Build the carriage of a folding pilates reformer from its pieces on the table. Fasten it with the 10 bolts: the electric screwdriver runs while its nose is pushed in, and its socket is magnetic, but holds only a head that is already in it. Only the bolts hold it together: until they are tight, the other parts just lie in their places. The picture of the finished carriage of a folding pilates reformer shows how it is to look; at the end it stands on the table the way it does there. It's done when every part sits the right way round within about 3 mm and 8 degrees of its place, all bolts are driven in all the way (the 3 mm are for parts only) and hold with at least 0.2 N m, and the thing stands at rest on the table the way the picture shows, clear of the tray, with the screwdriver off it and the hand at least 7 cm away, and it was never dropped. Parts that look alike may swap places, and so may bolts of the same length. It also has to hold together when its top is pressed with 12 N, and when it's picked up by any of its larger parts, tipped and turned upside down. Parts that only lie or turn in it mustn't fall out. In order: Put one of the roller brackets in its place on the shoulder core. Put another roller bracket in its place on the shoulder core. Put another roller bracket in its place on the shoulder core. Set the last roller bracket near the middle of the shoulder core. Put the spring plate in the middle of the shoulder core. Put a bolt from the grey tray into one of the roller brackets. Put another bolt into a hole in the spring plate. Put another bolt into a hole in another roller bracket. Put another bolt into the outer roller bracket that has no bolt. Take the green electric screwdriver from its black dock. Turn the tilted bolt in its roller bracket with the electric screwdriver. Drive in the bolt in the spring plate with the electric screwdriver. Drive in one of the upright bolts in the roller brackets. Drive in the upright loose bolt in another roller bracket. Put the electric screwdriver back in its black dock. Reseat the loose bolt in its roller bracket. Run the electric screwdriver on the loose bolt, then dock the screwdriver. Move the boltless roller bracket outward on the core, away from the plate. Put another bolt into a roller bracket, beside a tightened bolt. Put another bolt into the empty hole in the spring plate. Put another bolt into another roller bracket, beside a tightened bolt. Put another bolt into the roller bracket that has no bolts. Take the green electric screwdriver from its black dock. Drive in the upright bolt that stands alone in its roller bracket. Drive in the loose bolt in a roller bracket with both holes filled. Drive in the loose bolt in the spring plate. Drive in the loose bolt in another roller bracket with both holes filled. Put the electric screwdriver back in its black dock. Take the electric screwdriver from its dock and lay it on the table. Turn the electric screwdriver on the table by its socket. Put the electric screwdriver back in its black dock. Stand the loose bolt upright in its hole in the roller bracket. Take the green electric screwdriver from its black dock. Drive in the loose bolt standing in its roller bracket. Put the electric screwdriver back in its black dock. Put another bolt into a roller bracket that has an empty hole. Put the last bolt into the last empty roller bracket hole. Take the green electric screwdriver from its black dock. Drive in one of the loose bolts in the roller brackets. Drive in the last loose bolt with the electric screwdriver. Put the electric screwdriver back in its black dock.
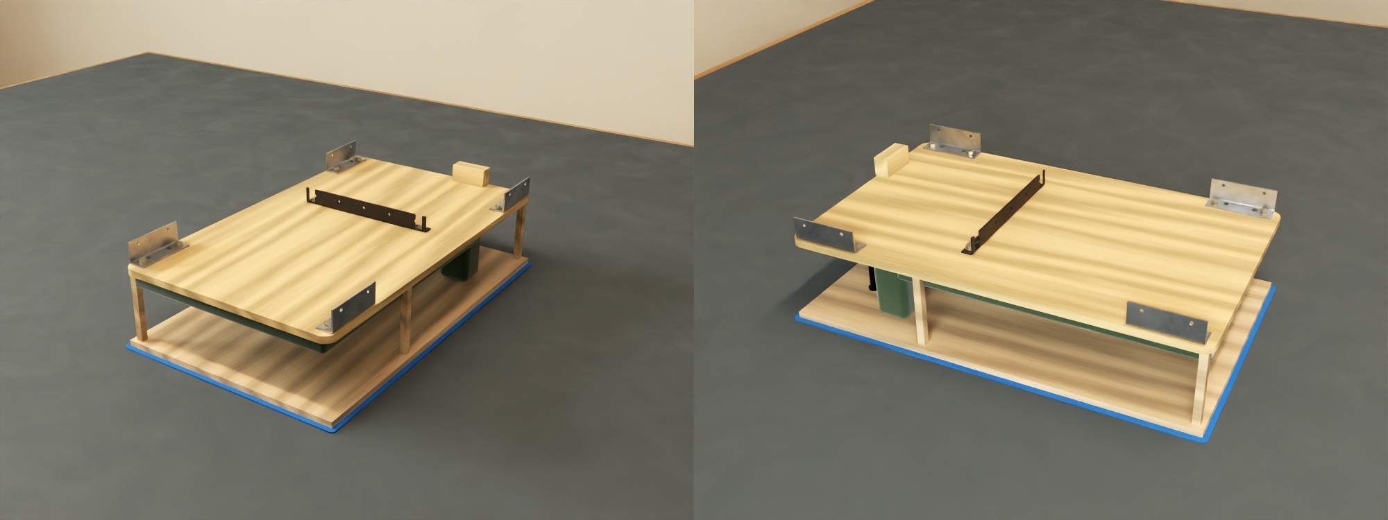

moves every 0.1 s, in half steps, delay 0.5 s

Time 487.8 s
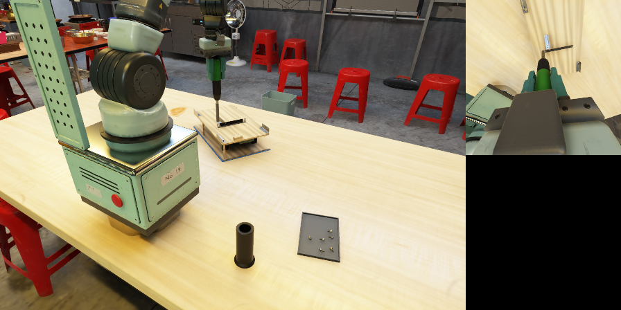C531 R486581509500600500591500542030e470470448

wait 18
R503498497
R506500492
R508504491
R508508491
R505512493
R503512497
R500510500
R500506500
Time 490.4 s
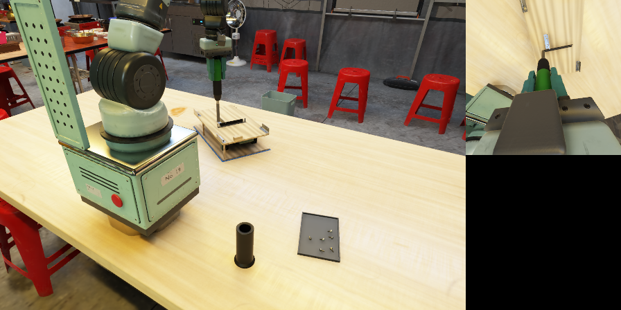C531 R487581508500600500591500541030e470470448

hold
R502502499
hold
hold
